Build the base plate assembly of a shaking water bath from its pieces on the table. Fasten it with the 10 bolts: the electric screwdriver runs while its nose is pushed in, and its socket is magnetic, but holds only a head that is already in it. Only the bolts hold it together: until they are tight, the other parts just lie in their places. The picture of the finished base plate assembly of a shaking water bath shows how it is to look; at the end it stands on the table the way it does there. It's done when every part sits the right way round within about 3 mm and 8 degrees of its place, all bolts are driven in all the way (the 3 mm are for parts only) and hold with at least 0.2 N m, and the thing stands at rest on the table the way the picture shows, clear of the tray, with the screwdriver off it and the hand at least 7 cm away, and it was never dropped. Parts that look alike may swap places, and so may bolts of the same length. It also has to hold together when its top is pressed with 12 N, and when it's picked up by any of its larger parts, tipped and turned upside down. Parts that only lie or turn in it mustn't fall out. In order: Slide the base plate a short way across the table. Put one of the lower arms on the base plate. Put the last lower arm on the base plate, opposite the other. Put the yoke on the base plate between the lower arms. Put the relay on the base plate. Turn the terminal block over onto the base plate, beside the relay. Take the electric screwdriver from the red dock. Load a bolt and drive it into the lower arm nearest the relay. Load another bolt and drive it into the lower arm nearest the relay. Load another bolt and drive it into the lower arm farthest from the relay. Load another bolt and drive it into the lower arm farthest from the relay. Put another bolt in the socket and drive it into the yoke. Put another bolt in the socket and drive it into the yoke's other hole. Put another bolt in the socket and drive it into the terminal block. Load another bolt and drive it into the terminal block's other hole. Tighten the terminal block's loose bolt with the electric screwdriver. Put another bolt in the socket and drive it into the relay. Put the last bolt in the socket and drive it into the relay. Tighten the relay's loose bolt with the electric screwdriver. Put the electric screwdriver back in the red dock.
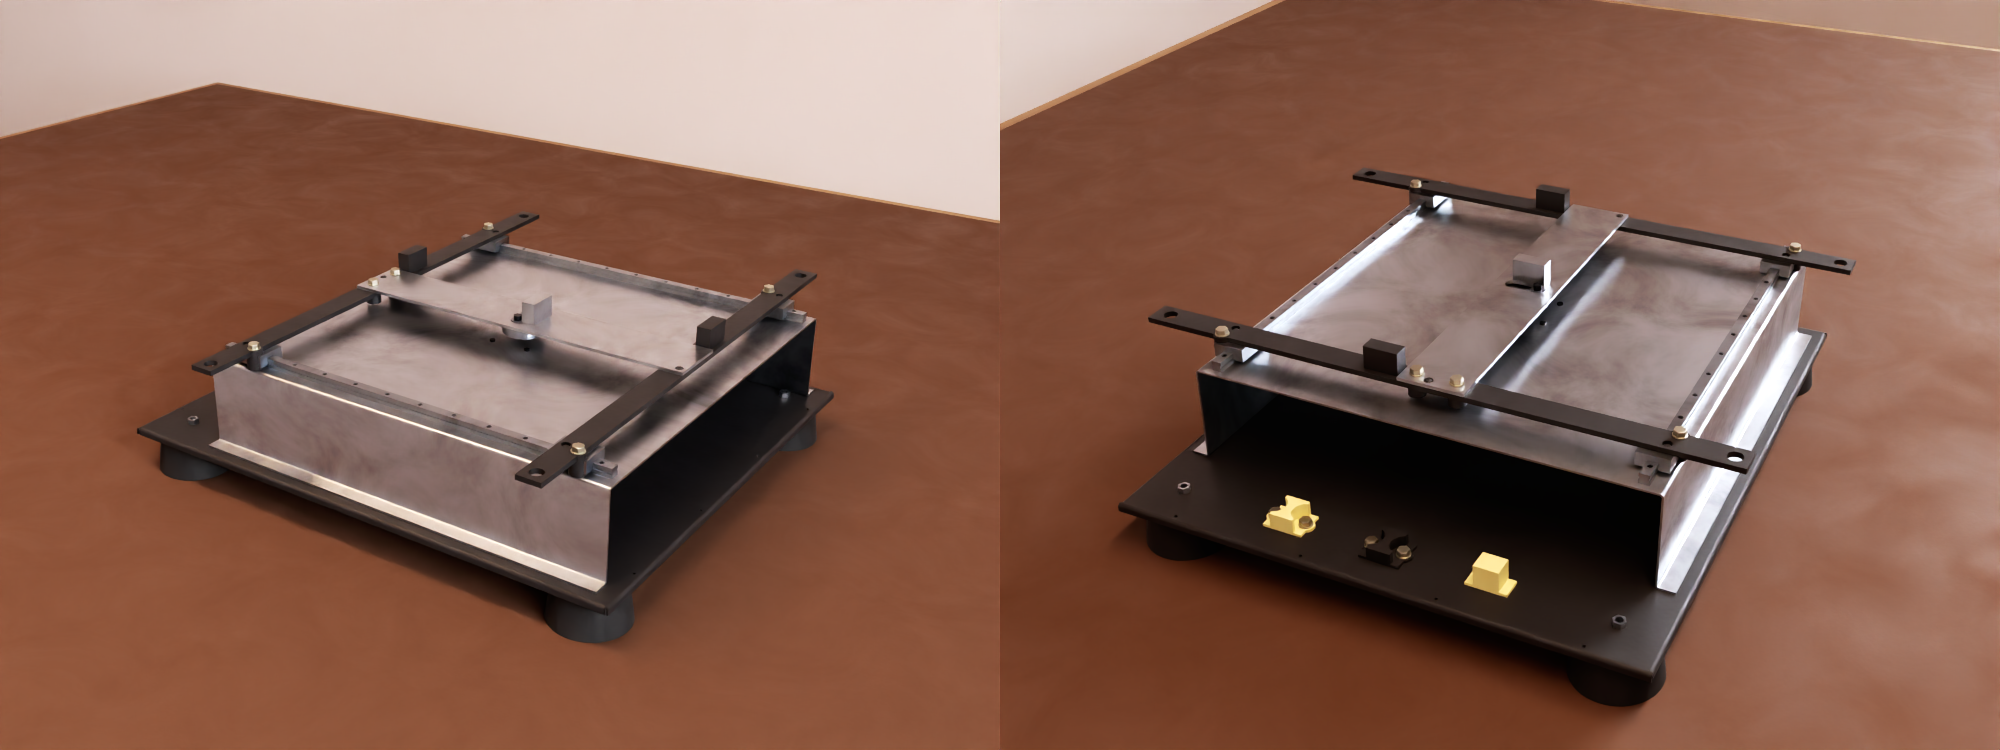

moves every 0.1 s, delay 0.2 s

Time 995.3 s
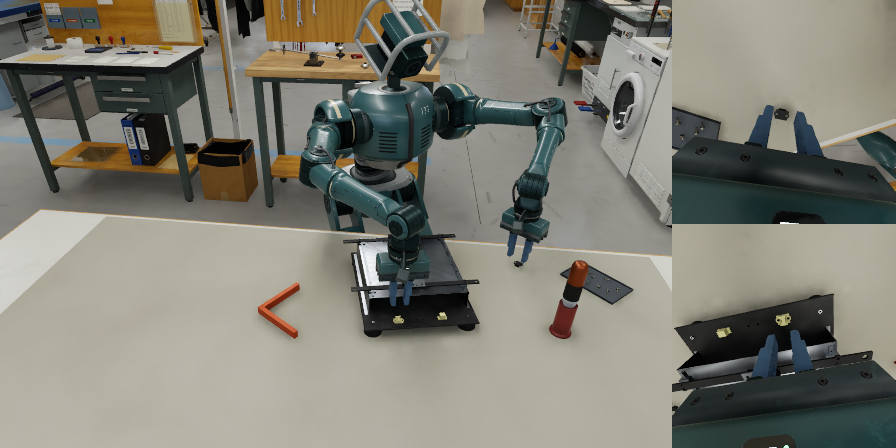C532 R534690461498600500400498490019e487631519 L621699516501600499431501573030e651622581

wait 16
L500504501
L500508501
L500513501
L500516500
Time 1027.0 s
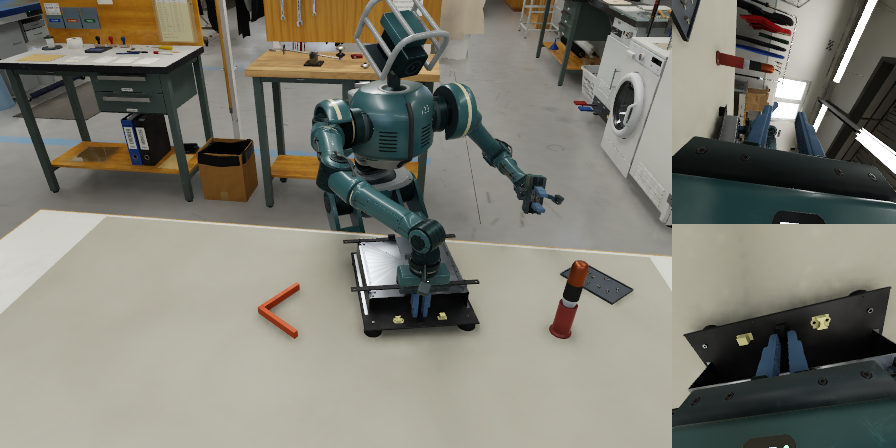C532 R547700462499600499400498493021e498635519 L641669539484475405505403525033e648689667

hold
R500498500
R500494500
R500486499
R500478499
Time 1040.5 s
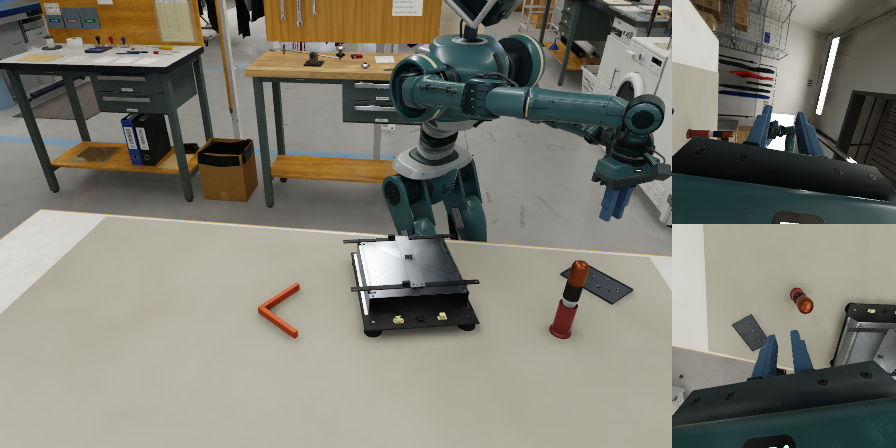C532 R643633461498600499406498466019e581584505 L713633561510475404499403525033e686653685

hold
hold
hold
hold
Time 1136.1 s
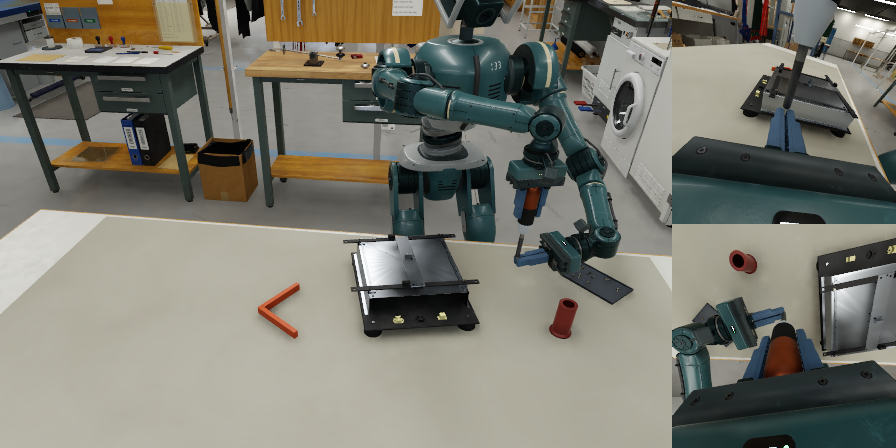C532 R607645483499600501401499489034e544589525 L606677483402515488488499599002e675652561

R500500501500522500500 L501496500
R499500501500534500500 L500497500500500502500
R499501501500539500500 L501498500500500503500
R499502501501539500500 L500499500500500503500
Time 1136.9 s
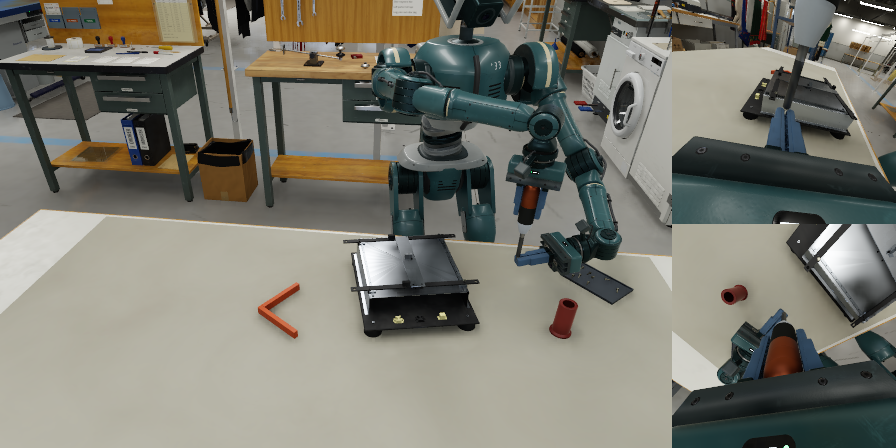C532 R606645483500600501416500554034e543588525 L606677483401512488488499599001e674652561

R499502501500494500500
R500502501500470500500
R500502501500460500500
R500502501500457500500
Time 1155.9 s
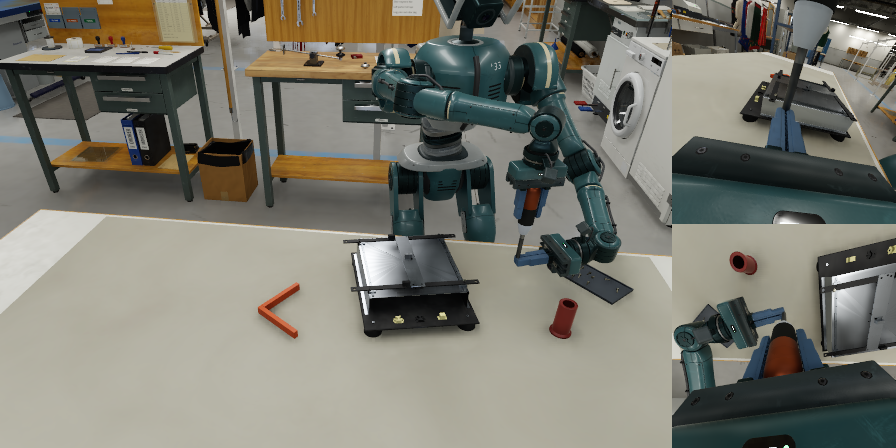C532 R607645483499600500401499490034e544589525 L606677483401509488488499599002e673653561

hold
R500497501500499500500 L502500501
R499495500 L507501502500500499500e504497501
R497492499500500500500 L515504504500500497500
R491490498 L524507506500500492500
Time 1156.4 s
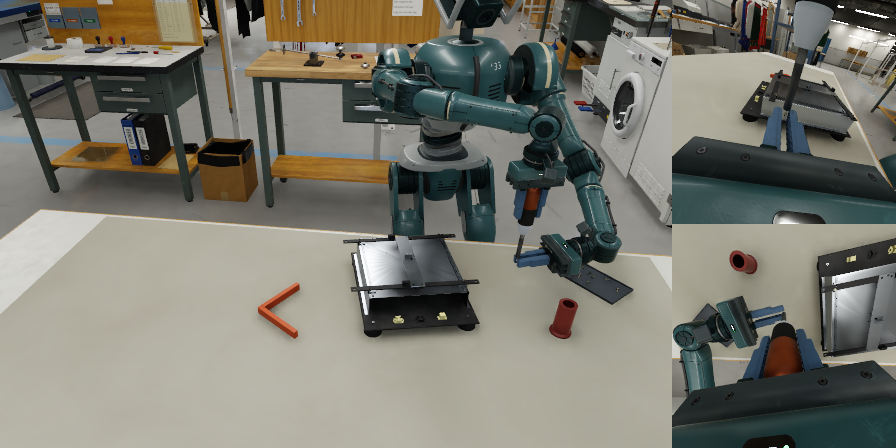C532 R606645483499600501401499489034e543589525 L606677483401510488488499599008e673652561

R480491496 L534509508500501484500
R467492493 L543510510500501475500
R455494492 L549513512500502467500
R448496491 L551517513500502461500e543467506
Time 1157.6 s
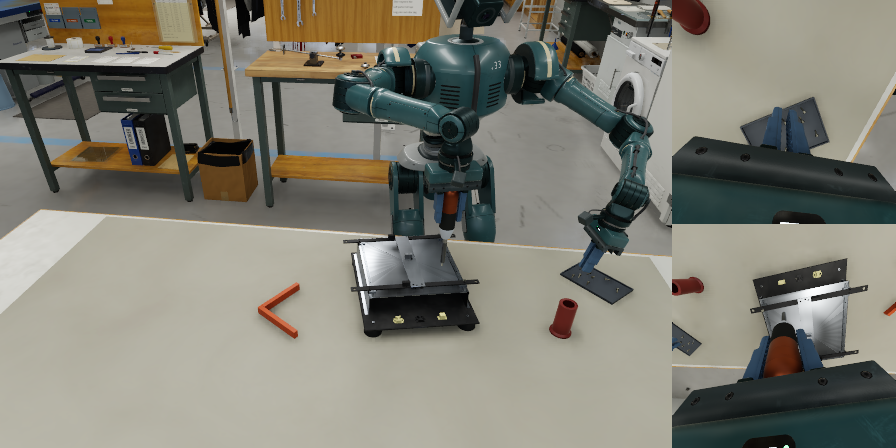C532 R554642475499600501401499489034e505588532 L660695496485599498504503600008e702628563

R448505492 L510514502501502492500
R449506492 L504508501
R451507494 L501504501
R458509495
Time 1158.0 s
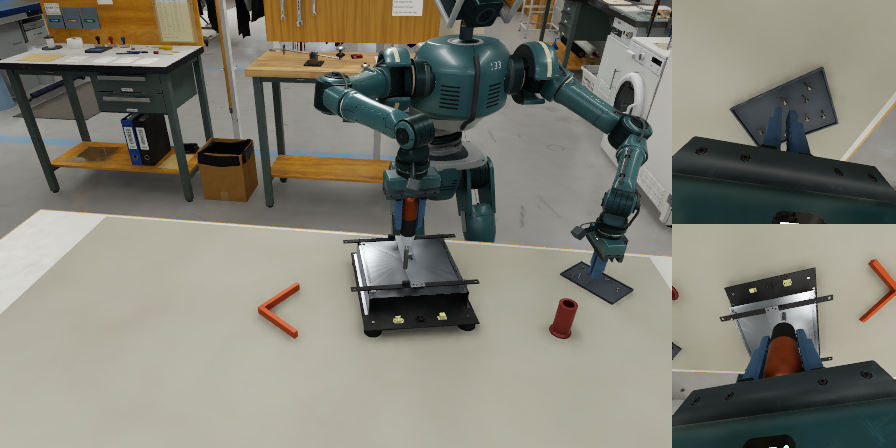C532 R532645471499600501401499489034e495590537 L665701497500600499507501600008e700629562

R469510495
R481511495
R491509497
R496505498
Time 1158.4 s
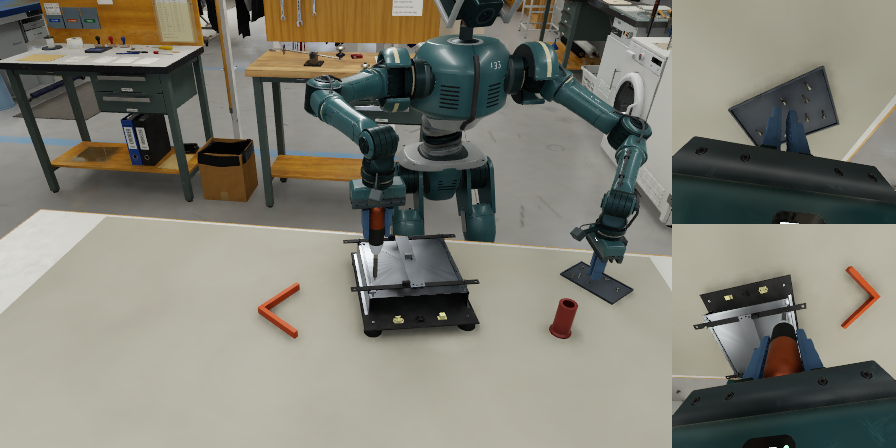C532 R519650470499600501401500489034e491593539 L665701497500600499507501600008e700629562

hold
hold
R500499501
hold
hold
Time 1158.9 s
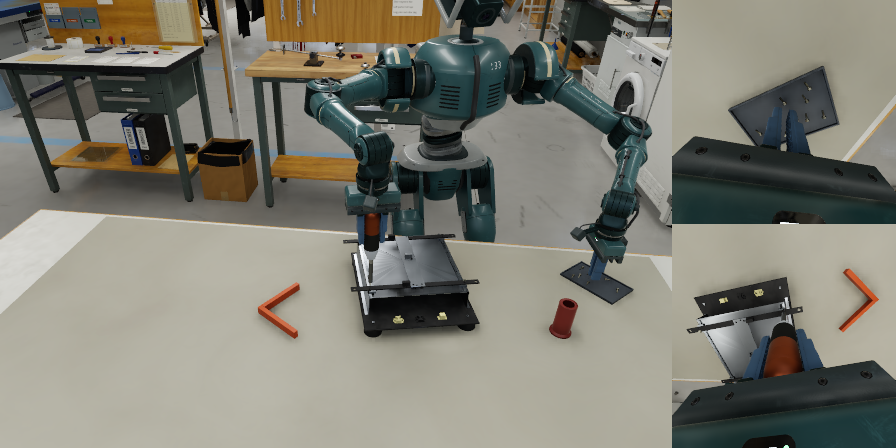C532 R518651469499600501401499489034e491594539 L665701497499600499507501600008e700629562

hold
hold
hold
hold
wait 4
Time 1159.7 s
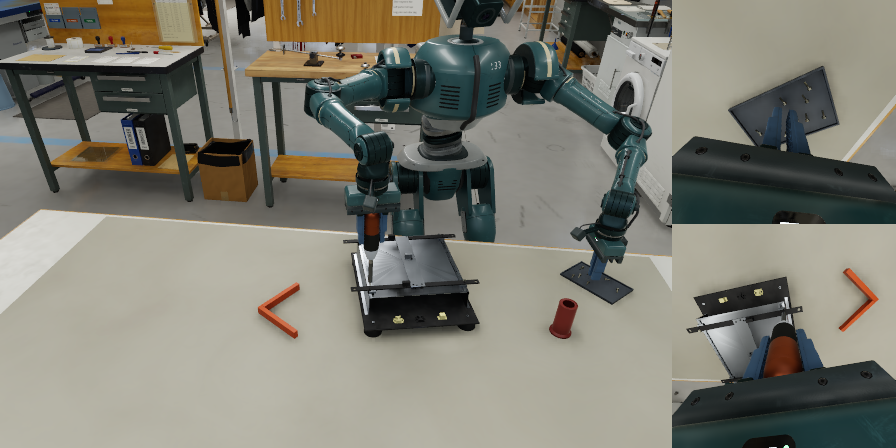C532 R518651469499600501401499489034e490594539 L665701497499600499507501600008e700629562

hold
hold
hold
hold
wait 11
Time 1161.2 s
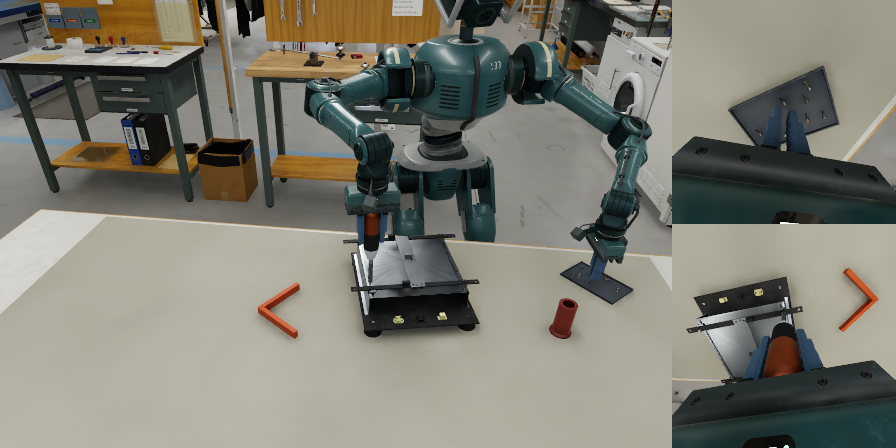C532 R518651469499600501401499489034e490594539 L665701497499600499507501600008e700629562

hold
hold
hold
hold
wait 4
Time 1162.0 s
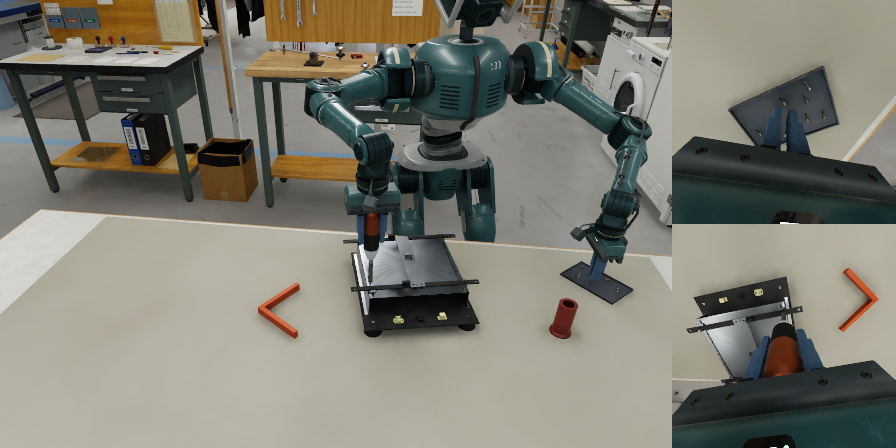C532 R518651469499600501401499489034e490594539 L665701497499600499507501600008e700629562

hold
hold
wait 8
L501498500500503500500
L501497501500509500500e503494500
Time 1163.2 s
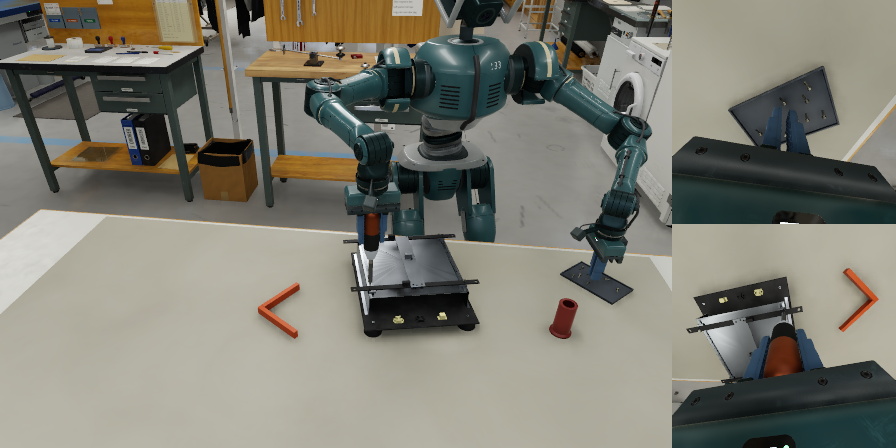C532 R518651469499600501401499489034e490594539 L665701497499600499507501600008e700629562

L500496504499518501500
L500495507498526502500
L500496509498534502500
L499498508498539502500
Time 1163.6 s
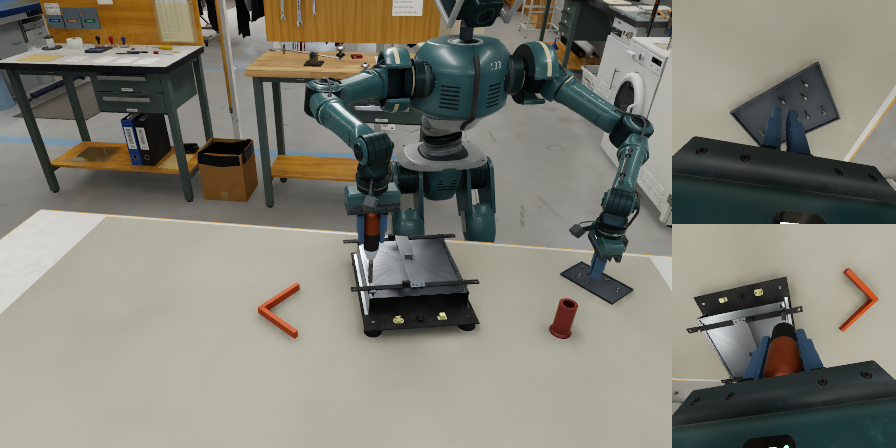C532 R518651469499600501401499489034e490594539 L665700498498600498524502597008e702627563

L498500508497540502500
L499500507497540502500
L500499508497541502500e508494506
Re501496500 L499499507496541502500
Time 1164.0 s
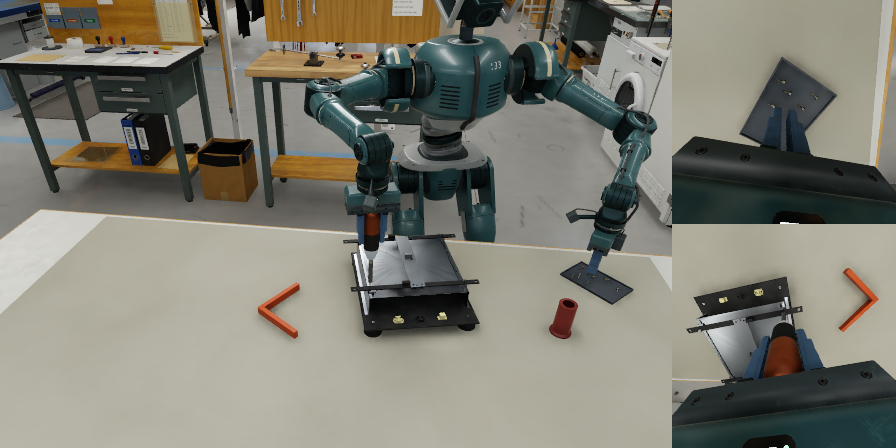C532 R518651469499600501401499489034e490594539 L665699502494600496571507570008e706627567

L499499507495540501500
L499499506495540501500
L499499506495541501500e505494506
L499500507494541501500
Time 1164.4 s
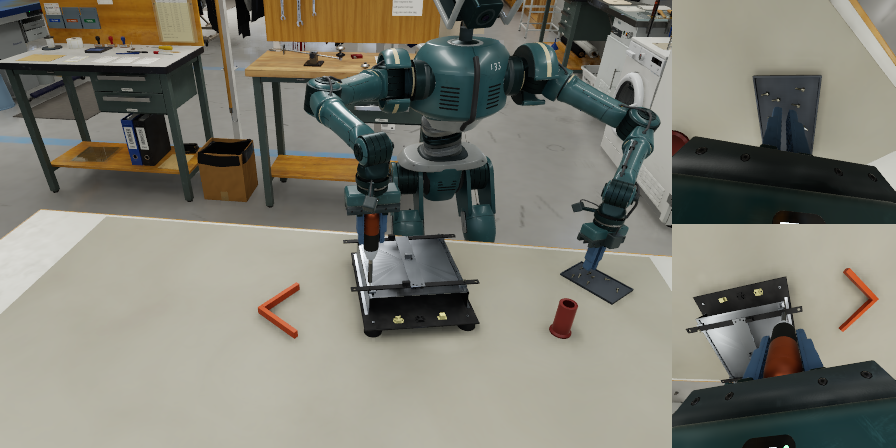C532 R518651469499600501401499489034e491593539 L665699505490599495598511519008e709625569

L499500507493540500500
L499501507493540500500
L499501507493540500500
L499503508493539500500
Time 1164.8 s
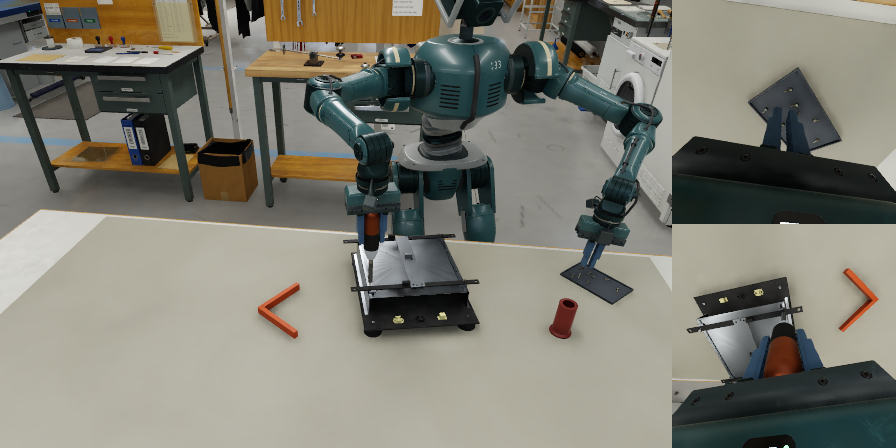C532 R518651469499600501401499489034e491592539 L664699507486599493592511461008e711624572

L499504508493536500500
L499505507493531500500e504497505
L500504505495521499500
L500503503497513499500
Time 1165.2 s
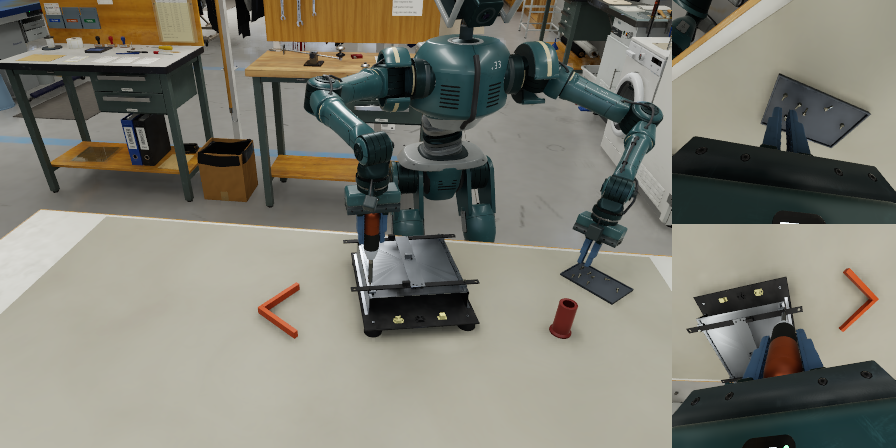C532 R518651469499600501401499489034e491592539 L664700510482598492563505422008e713624575

L500502502499506500500
hold
hold
hold
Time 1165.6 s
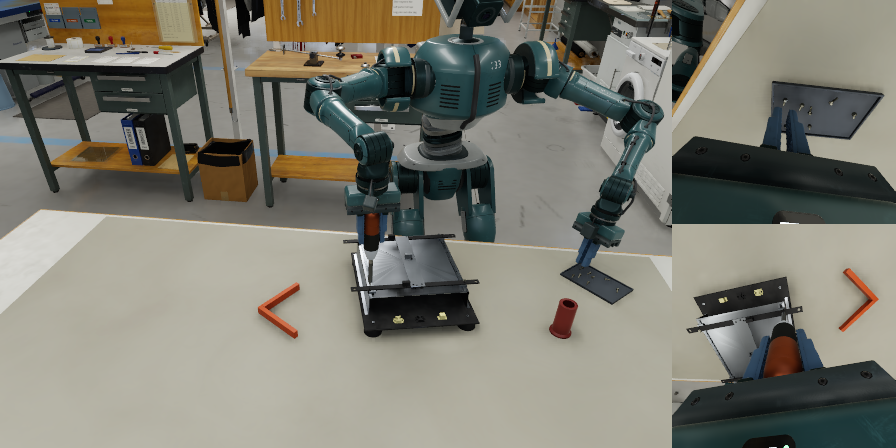C532 R518651469499600501401499489034e491592539 L664702511481598492544501410008e714623576

hold
hold
hold
hold
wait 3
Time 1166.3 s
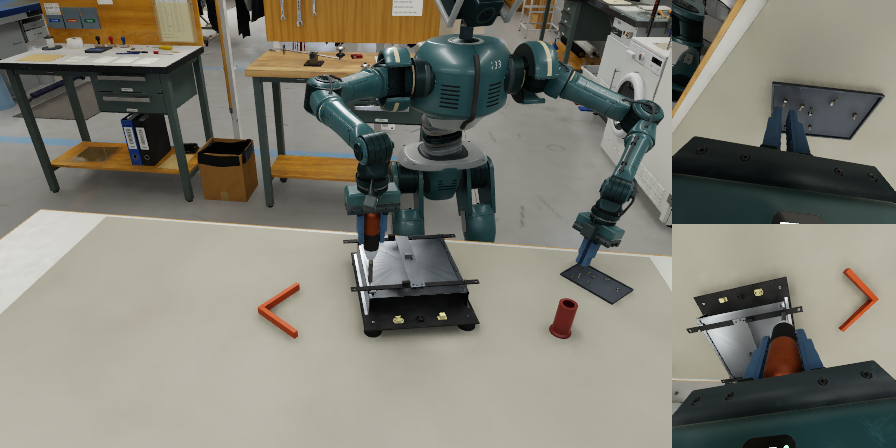C532 R518651469499600501401499489034e491592539 L664702511481598492544501410008e714623576

hold
hold
hold
hold
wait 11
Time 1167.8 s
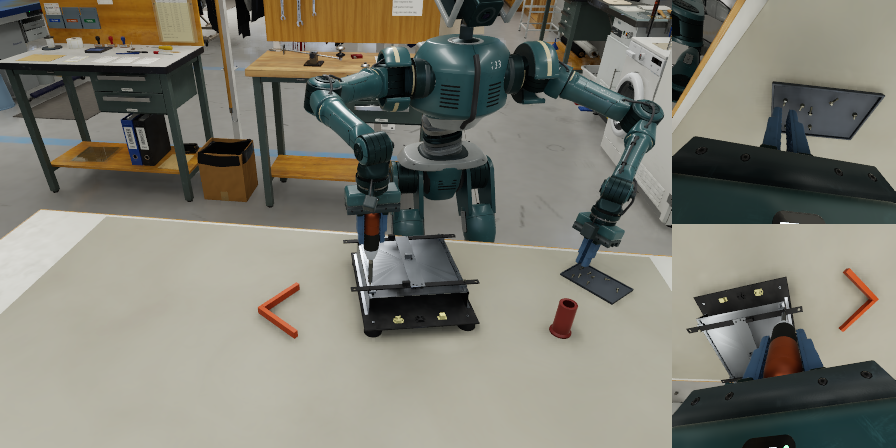C532 R518651469499600501401499489034e491592539 L664702511481598492544501410008e714623576

hold
hold
hold
hold
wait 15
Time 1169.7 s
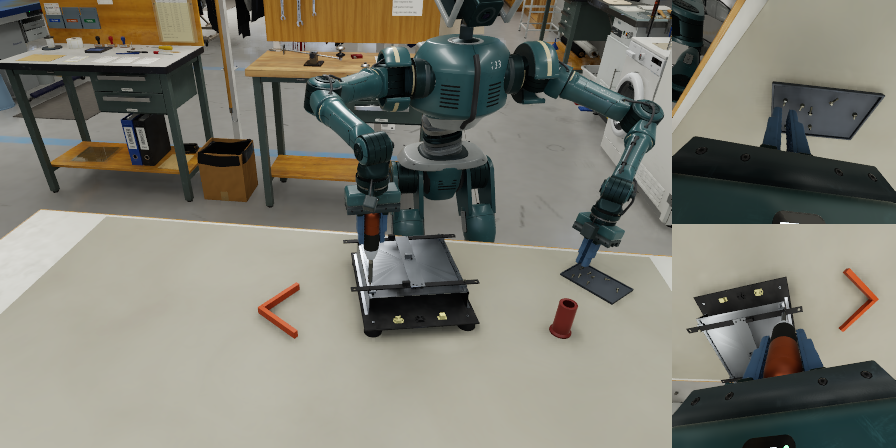C532 R518651469499600501401499489034e491592539 L664702511481598492544501410008e714623576

hold
hold
hold
hold
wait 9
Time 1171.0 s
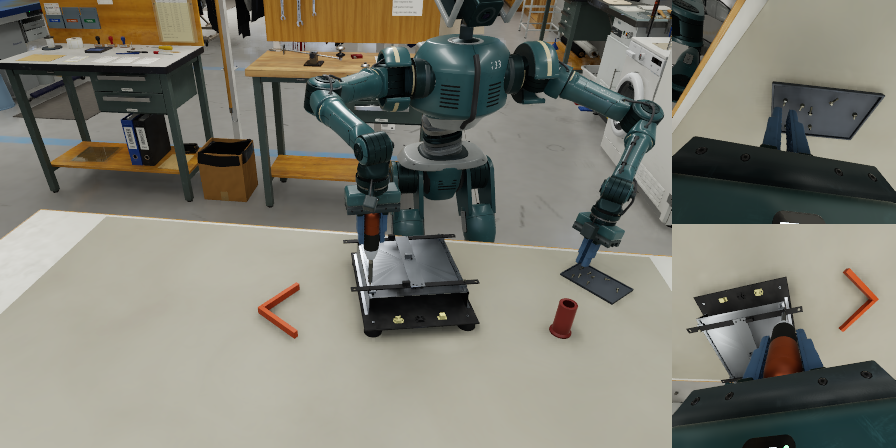C532 R518651469499600501401499489034e491592539 L664702511481598492544501410008e714623576

hold
hold
hold
hold
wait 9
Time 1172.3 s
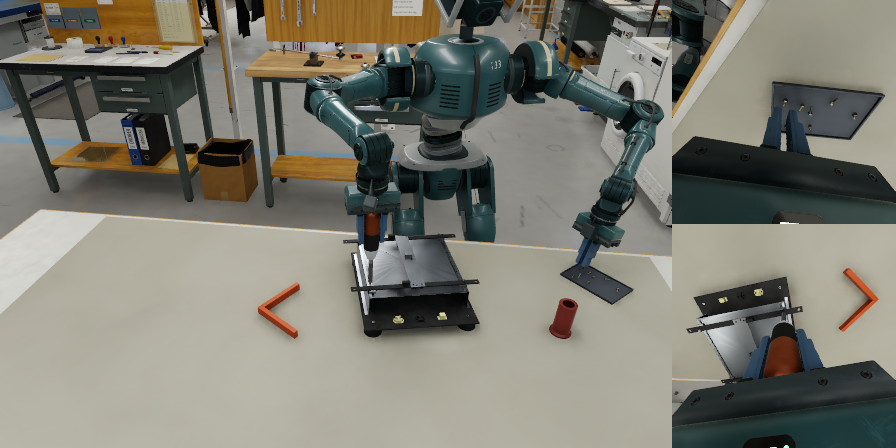C532 R518651469499600501401499489034e491592539 L664702511481598492544501410008e714623576

hold
hold
hold
hold
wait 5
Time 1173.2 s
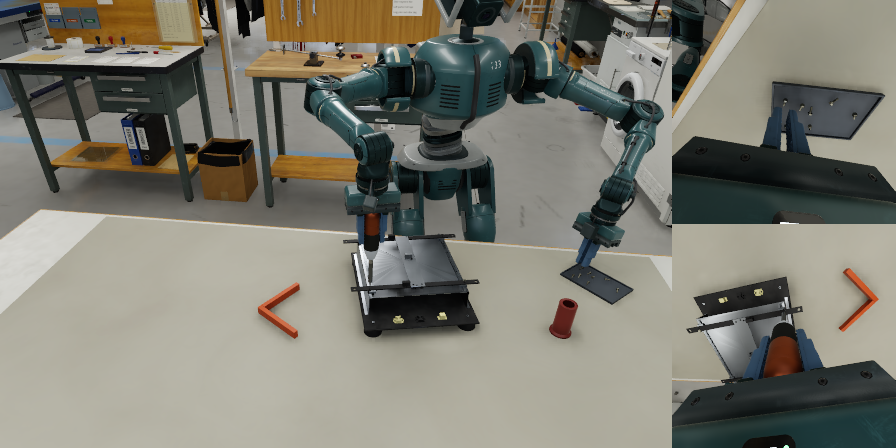C532 R518651469499600501401499489034e491592539 L664702511481598492544501410008e714623576

hold
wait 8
R500500500 L500502500500499500500
R499502499 L500504500500498500500
R499504499 L499507500500498500500
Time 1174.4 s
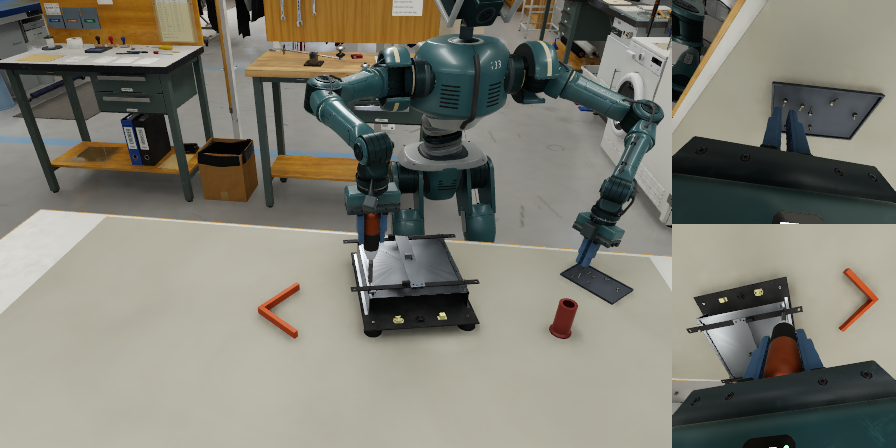C532 R518651469499600501401499489034e491592539 L664702511481598492545501411008e713623576

R499505499 L499508500500498500500
R500503500 L500507500
R500502500 L500506500500499500500
R501501501 L500505501
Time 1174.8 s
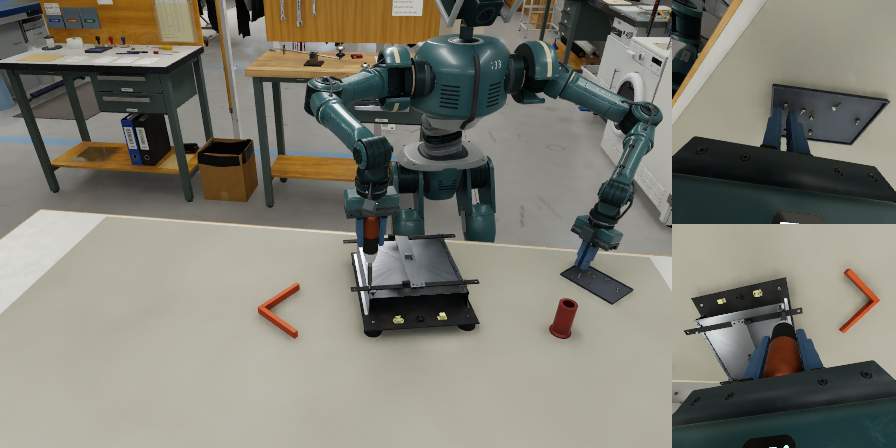C532 R517653469499600501401499489034e491593539 L664704511481598491547501412008e713624575

R500501501 L500504501
R500501501
hold
hold
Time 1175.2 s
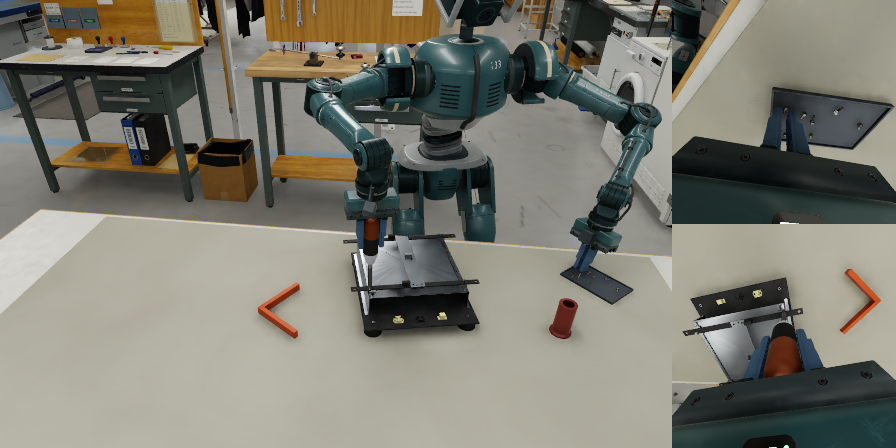C532 R517654469499600500401499489034e491594539 L664706512481598491548501412008e713625575

R500499500501500500500 L500501500500500500492
hold
hold
hold
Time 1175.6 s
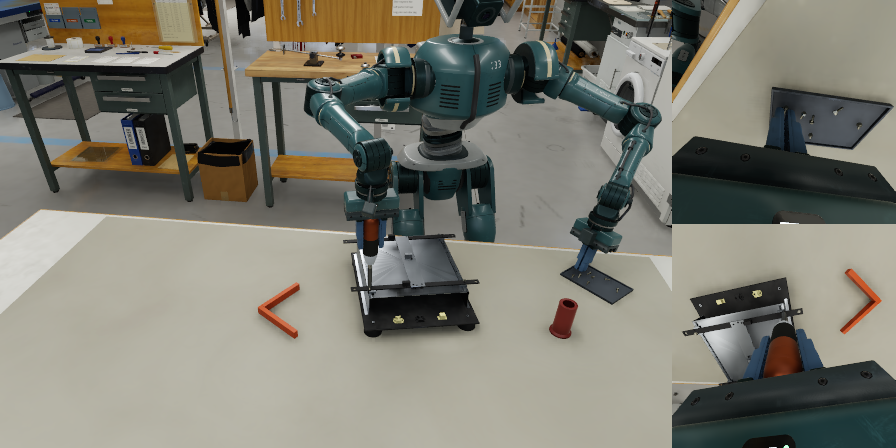C532 R517655469499600501401499489034e491594539 L664706511481598491548501412002e713625575

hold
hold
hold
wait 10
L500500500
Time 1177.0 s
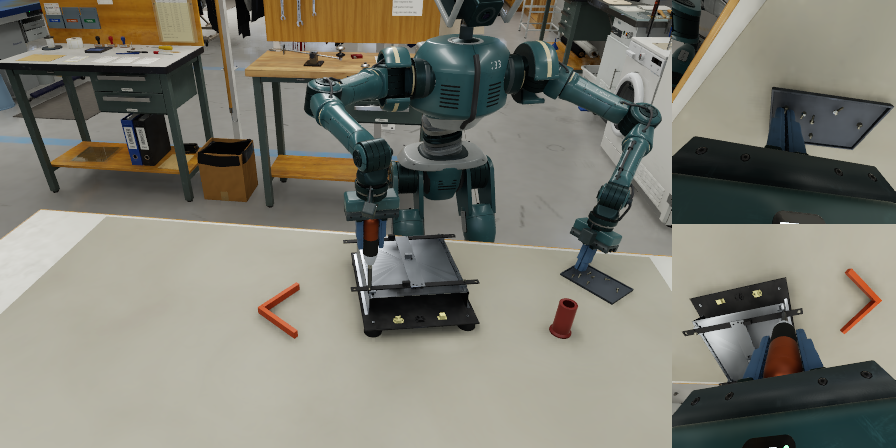C532 R517655469499600501401499489034e491594539 L664706511481598491548501412002e713625575

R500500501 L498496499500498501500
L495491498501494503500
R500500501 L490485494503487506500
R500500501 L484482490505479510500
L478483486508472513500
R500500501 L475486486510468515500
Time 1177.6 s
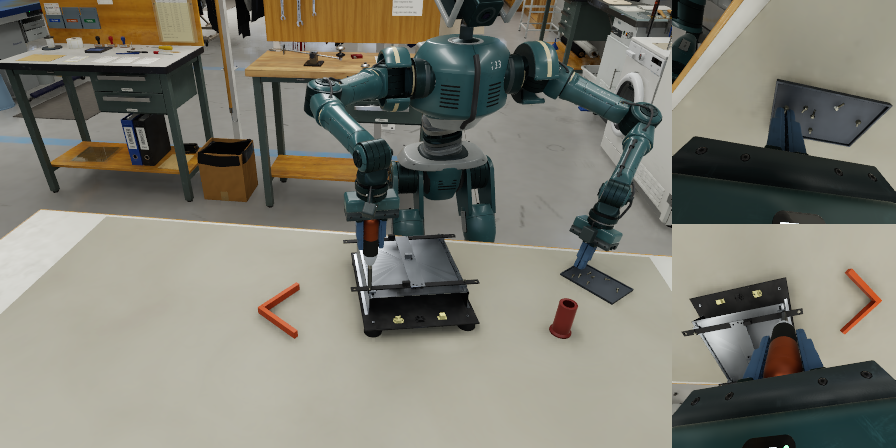C532 R517655469499600501401499489034e491594539 L661702510477597491558507419002e712624575

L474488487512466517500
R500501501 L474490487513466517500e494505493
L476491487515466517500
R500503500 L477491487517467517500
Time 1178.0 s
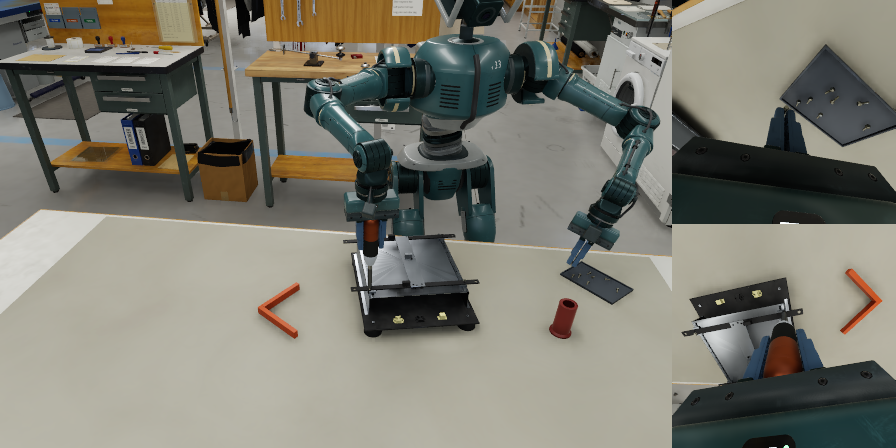C532 R517655469499600500401499489034e491594539 L652697505462592491582529450003e710626572

R499504500 L477492487518468517500
R499506500 L477493487519470517500
R500506500 L477494488521471517500
R500506500 L478494488523472517500
